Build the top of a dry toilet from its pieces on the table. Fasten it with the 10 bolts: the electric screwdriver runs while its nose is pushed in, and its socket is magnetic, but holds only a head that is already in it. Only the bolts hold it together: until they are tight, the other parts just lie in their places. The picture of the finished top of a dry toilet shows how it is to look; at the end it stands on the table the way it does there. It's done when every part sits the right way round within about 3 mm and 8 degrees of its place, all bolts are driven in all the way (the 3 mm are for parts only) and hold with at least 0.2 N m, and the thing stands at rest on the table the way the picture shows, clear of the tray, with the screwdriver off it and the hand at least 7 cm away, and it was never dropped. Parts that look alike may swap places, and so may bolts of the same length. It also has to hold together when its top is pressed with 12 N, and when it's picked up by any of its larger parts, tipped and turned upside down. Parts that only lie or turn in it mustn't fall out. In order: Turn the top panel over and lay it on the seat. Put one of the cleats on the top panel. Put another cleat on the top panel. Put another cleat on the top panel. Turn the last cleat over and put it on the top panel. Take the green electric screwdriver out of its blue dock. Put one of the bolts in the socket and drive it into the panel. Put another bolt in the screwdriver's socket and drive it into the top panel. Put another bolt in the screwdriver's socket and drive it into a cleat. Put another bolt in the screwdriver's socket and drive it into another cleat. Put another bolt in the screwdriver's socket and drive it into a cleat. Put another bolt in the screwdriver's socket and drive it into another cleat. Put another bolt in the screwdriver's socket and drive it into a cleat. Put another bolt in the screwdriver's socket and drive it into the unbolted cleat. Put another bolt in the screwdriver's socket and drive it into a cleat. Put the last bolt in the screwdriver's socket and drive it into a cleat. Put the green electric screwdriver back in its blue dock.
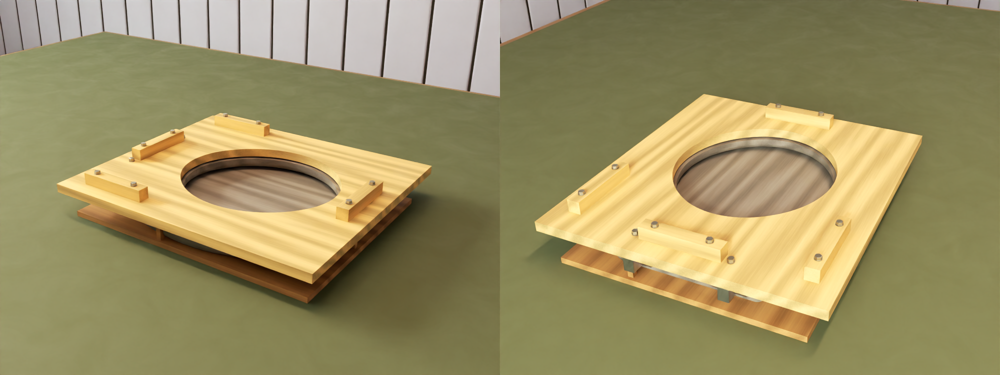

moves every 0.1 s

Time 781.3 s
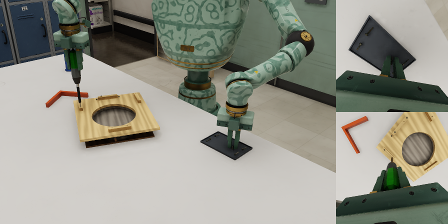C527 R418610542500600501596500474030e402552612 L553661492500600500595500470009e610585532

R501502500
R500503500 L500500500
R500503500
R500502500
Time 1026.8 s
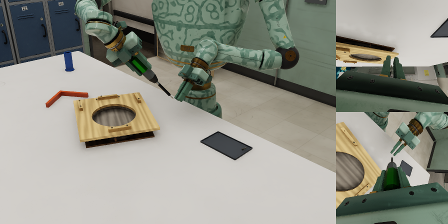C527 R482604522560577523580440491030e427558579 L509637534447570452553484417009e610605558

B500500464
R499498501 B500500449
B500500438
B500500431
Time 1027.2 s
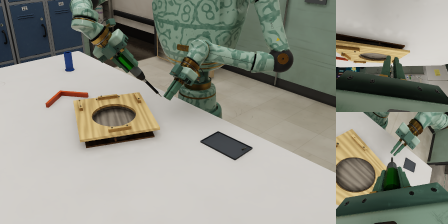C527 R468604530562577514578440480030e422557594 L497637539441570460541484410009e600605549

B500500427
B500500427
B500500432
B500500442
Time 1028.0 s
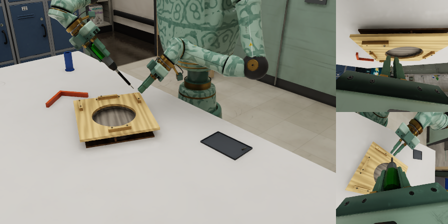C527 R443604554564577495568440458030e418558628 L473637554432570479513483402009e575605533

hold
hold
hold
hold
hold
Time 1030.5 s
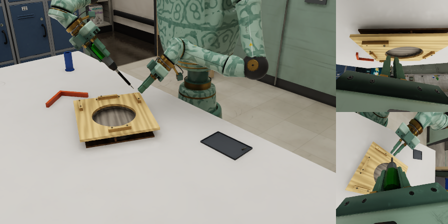C527 R443604554564577495569440458030e418557628 L473637554432570479513484402009e575605533

hold
hold
hold
hold
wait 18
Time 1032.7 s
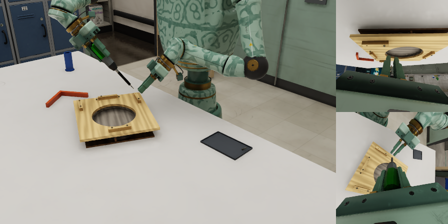C527 R443604554564577495569440458030e418557628 L473637554432570479513484402009e575605533

hold
hold
hold
hold
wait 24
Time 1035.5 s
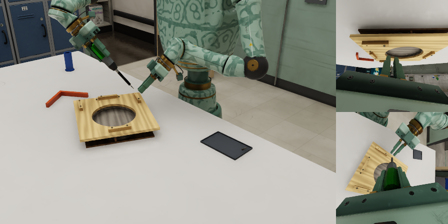C527 R443604554564577495569440458030e418557628 L473637554432570479513484402009e575605533

hold
hold
hold
hold
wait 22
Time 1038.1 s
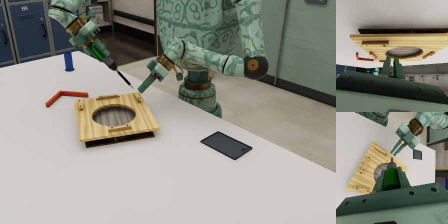C527 R443604554564577495569440458030e418557628 L473637554432570479513484402009e575605533

hold
hold
hold
hold
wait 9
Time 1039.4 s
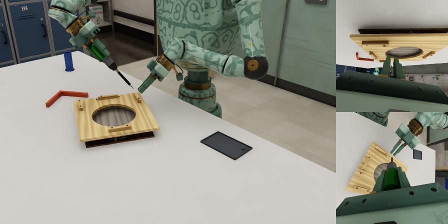C527 R443604554564577495569440458030e418557628 L473637554432570479513484402009e575605533

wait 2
R502499502500500501500 L504500498501499499500
R504499503499499503500 L509501494502499498500
R508499506499498506500 L519502487503498496500
R512498508499497509500 L528503481505496495500
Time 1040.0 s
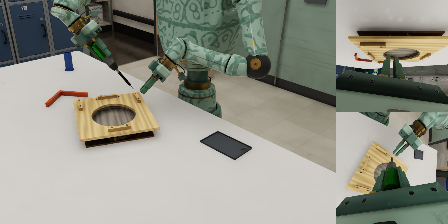C527 R444604555560580495572444459030e417557630 L477638551434572480514486402009e578603531

R516498510498496511500 L536505477507495493500
R518498512498495513500 L540507474508494492500e530475478
R519498514498495514500 L543507472508494491500
R519497514499495515500 L544507470508493490500
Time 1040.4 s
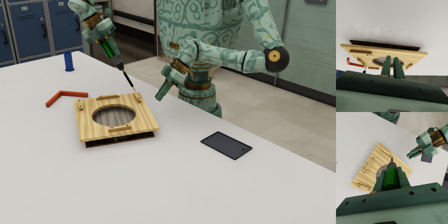C527 R451604560544590497584458465030e415554633 L492640540444581483521494402009e590593523

R519496514499495515500 L544508471507493490500
R520496514499494514500 L544508470507493491500
R519496513500494514500 L545508471507493491500
R519495512500494514500 L544507471507493490500
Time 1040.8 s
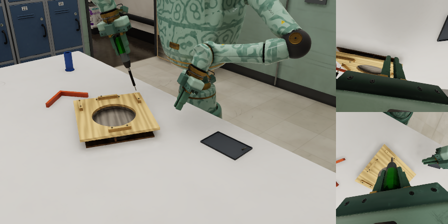C527 R459603565524597498593477473030e414549631 L511643528457589487530501405009e602578515

R518496512500495514500 L544507471506493490500
R517498512500495513500 L544506470506493490500
R513502511501496511500 L545506471506493490500
R510506508501496508500 L545506472506492490500
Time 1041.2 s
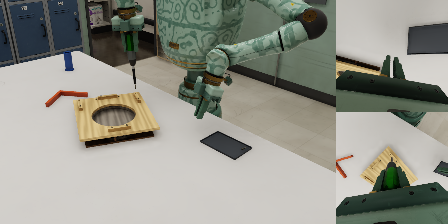C527 R466603569506600499598494479030e417543625 L526646517469595491539504408009e608561510

R506509505501498505500 L545506472505492490500
R503510503 L545505472505492489500
R501508501 L545505471505492489500
R500504501 L544505471504492490500
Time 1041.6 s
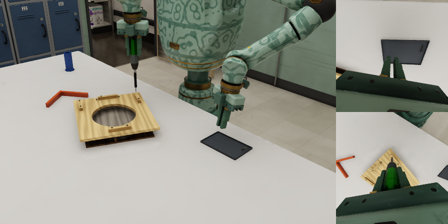C527 R468607571500600501598500481030e418544623 L547648503486599496551504414009e611549509

L541506474504493491500
L536508478503494491500
R501499500500500501500 L526513484502496493500
R500499500 L516518490501497496500
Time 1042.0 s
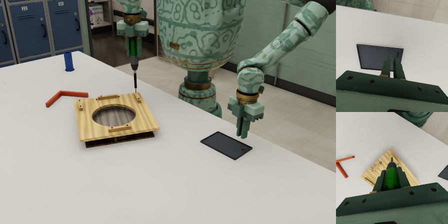C527 R468608571500600501598501481030e418544623 L561652493498600500559501419009e611546509

L507518496
L502515499500500499500
L500510500
L500506500
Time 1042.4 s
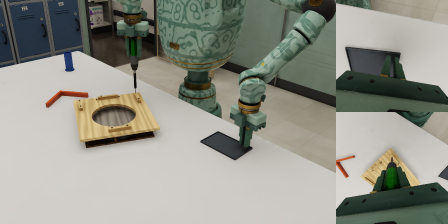C527 R468608571499600501598501481030e418544623 L563658492500600500560501420009e611552509

L500503500
L500502500
L499501502
L498500503
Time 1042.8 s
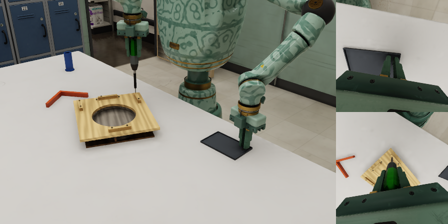C527 R468608571499600501598501481030e418544623 L563660492500600500560500420009e611553509

L497500505
L496500505
hold
L499499502
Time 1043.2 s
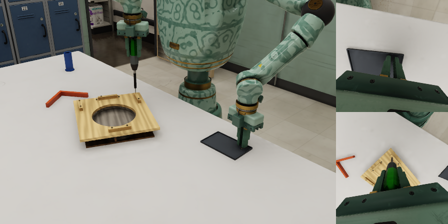C527 R468608571499600501598501481030e418544623 L562660494500600500560500420009e610554509

L499497500
L499495498
L499494495
L498494493
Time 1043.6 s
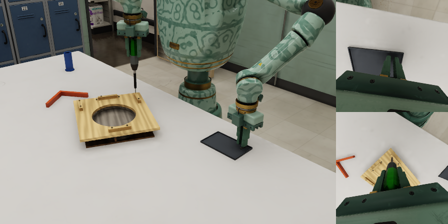C527 R468608571499600501598501481030e418544623 L561658493500600500560500420009e610553509

L498495492
L498497493
L498498495
L499498496
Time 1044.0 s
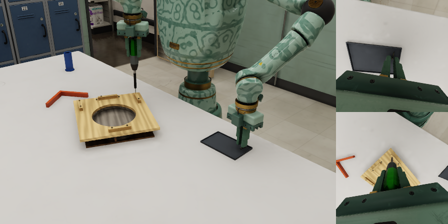C527 R468608571499600501598501481030e418544623 L560657490500600500560500420009e610553509

hold
L500499499
hold
hold
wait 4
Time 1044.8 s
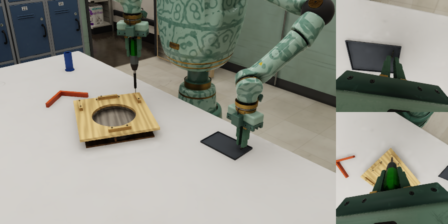C527 R468608571499600501598501481030e418544623 L560657489500600500560500420009e610553509

hold
hold
hold
hold
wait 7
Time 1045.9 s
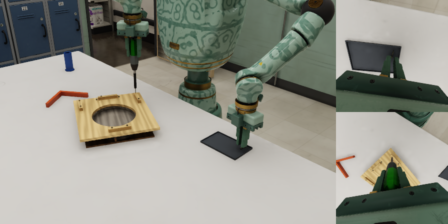C527 R468608571499600501598501481030e418544623 L560657489500600500560500420009e610553509

hold
hold
hold
hold
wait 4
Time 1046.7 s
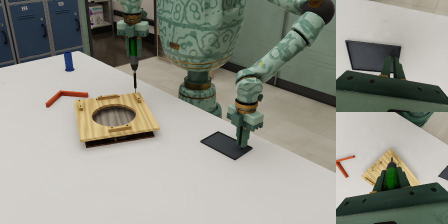C527 R468608571499600501598501481030e418544623 L560657489500600500560500420009e610553509

hold
hold
hold
hold
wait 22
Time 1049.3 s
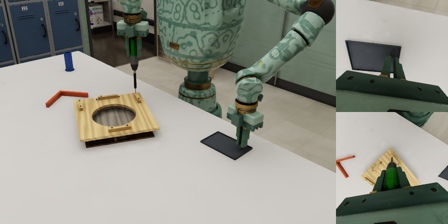C527 R468608571499600501598501481030e418544623 L560657489500600500560500420009e610553509

hold
hold
hold
hold
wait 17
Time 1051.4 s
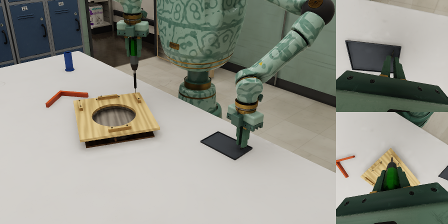C527 R468608571499600501598501481030e418544623 L560657489500600500560500420009e610553509

hold
hold
hold
hold
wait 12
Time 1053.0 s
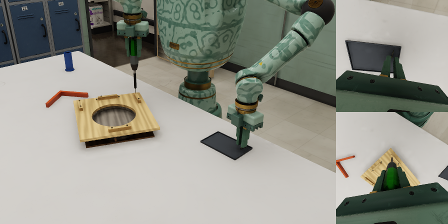C527 R468608571499600501598501481030e418544623 L560657489500600500560500420009e610553509

hold
hold
hold
hold
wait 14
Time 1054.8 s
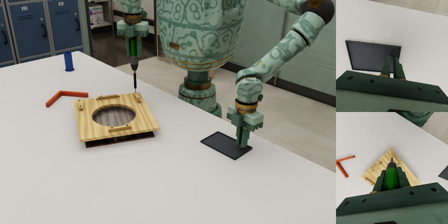C527 R468608571499600501598501481030e418544623 L560657489500600500560500420009e610553509

hold
hold
hold
hold
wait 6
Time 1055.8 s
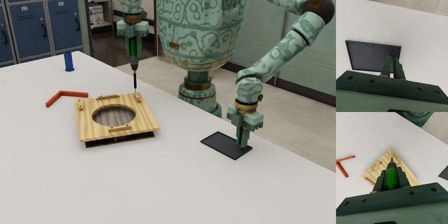C527 R468608571499600501598501481030e418544623 L560657489500600500560500420009e610553509

hold
hold
hold
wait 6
L501500501
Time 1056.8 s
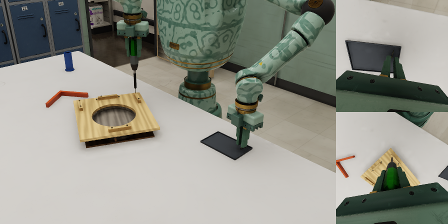C527 R468608571499600501598501481030e418544623 L560657489500600500560500420009e610553509

R501499500 L502501503
R501500500 L504501504500501500500
R501501500 L505501504
L505501504500501500500
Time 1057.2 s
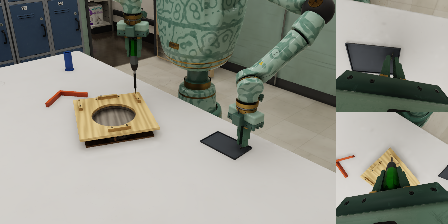C527 R468608571499600501598501481030e418544623 L561657490500600500559500419009e610553509

R501500500 L505501504499501500500
L504502503
R500500500 L502504502500501500500
R500501500 L500505501
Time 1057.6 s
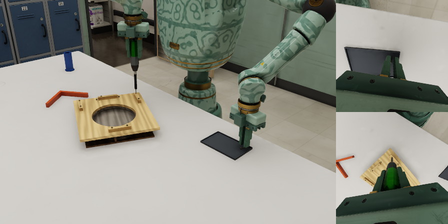C527 R468609571499600501598501481030e418545623 L563658492500600500558500418009e611552509

R500501501 L500504500
R500500501 L500504500
R500500501 L500503501
R500500500 L500503501
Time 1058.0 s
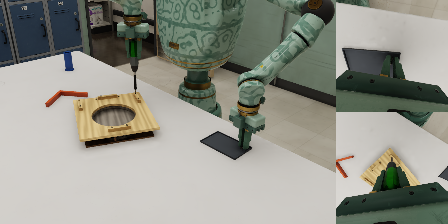C527 R468610571499600501598501481030e418545623 L563660492500600500558500418009e610554509

R500501500 L500502500
R500501500
R501503501 L500500500
R501503500
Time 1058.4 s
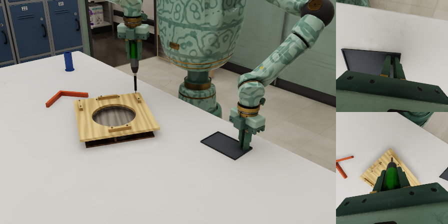C527 R468611571499600501598501481030e418546623 L563661492500600500558500418009e610555510

R500503500
R500502500
R500502501
hold
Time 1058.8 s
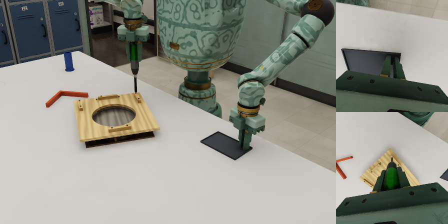C527 R468612571499600501598501481030e419547623 L563661492500600500558500418009e610555510

hold
hold
hold
hold
Re502460491
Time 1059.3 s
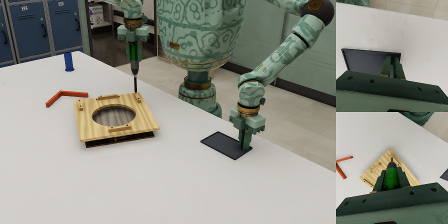C527 R468612571499600500598501481030e419547623 L563661492500600500558500418009e610555510

hold
R500500500
R500500500500500500500
hold
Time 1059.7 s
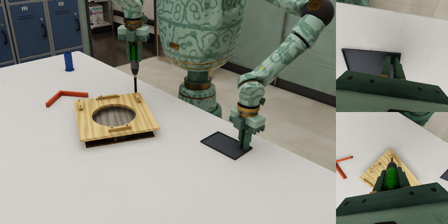C527 R468612571499600501598501481030e419537620 L563661492500600500558500418009e610555510

hold
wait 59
L500500500500500500491
hold
hold
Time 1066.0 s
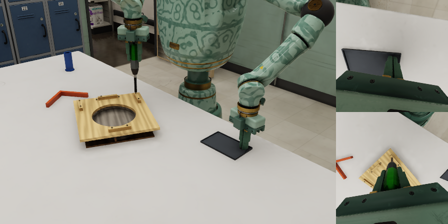C527 R468612571499600501598501481030e419537620 L563661492500600500558500418001e610555510

hold
hold
L500496500
L500491501
R500502501 L495485503500502501500
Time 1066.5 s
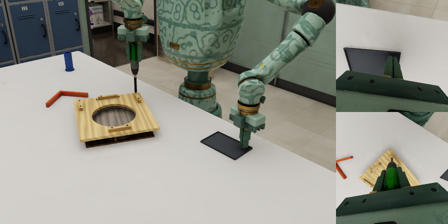C527 R468612571499600501598501481030e419537620 L563659492500600500557500418001e611553509

R500503501 L488481506501504502500
R500505501 L477479510501507505500
R500505500 L467481513502511507500
R500505500 L459486516502514509500
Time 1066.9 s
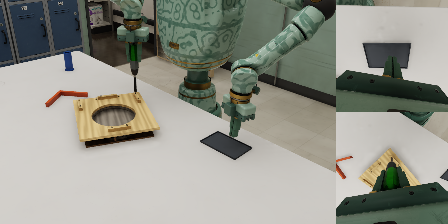C527 R468613571499600500598501481030e419538620 L554651495494600501549504413001e611550509

L454490519502515510500
L452492520502516510500
R500504501 L451491520501516510500
L451491521501516511500
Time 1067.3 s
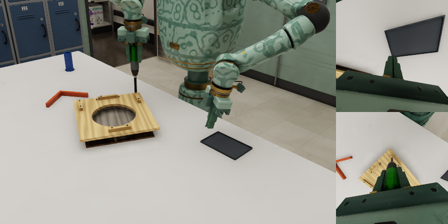C527 R468614571499600501598501481030e419538620 L532647505479598508524513404001e607558508

R501504501 L452490521500515512500
R501504500 L452489521499515512500
L451488521499515512500
R500504500 L452488521499515512500
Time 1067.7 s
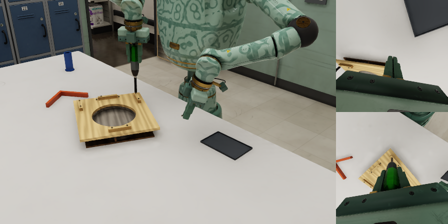C527 R468614571499600501598502481030e419538620 L512643514465593513500514401001e601569509

L453487521498515512500
R500504501 L453488521497514512500
L452489520497514512500
L452491520496514513500
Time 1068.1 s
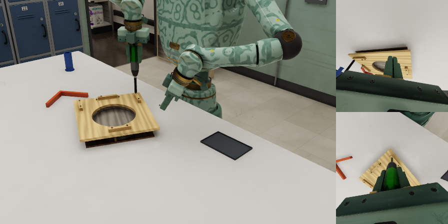C527 R468614571499600501598501481030e419538620 L493638522454587518478509403001e591579510

R500504500 L452492520496514513500
L452493520495513513500
L453493520495512513500
L453493520494512514500
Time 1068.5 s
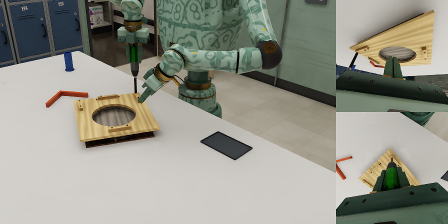C527 R468614571499600501598501481030e419538620 L473635531442578523459496409001e578588513

R500504501 L454493520494512514500
L458493518494511512500
L464494515495509511500
R501504500 L474496511496506508500
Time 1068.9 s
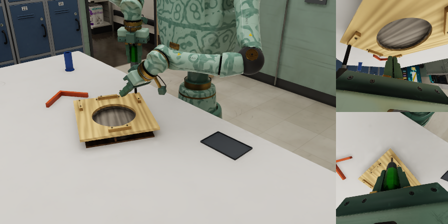C527 R468614571499600500598501481030e419539620 L458633538434570527448483416001e566594517

R501504500 L484497506497504505500
L493498503
L498500501500500501500
hold
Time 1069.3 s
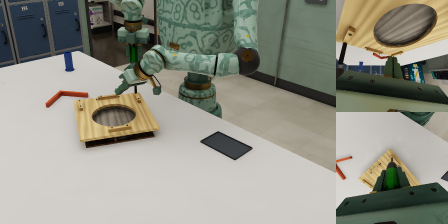C527 R468614571499600501598501481030e419539620 L454632540432568527446479419001e563595518

R500504501
hold
hold
R501504500
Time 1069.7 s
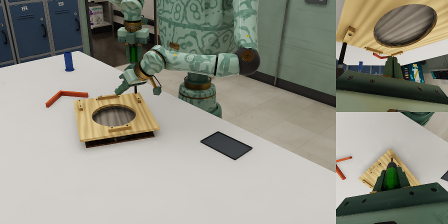C527 R468614571499600500598501481030e419539620 L454633540432568527446479418001e563595518

hold
hold
R500504500
hold
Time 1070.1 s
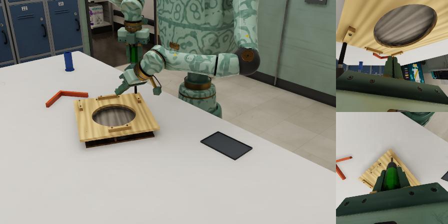C527 R468615571499600501598501481030e419539620 L454633540432568527446479418001e563595518

R500504501
hold
hold
R500504500
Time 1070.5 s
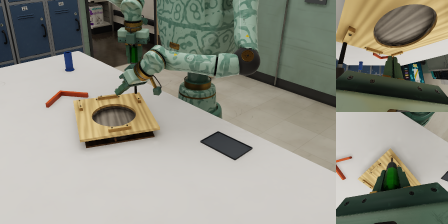C527 R468615571499600500598501481030e419539620 L454633539432568527446479418001e563595518

hold
hold
hold
hold
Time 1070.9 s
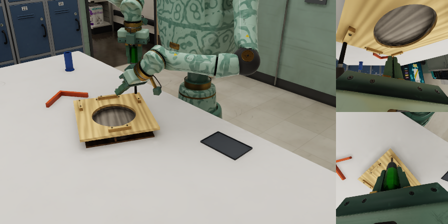C527 R468615571499600501598501481030e419539620 L454633539432568527446479418001e563595518

R500504501
hold
R501505501
R501504500
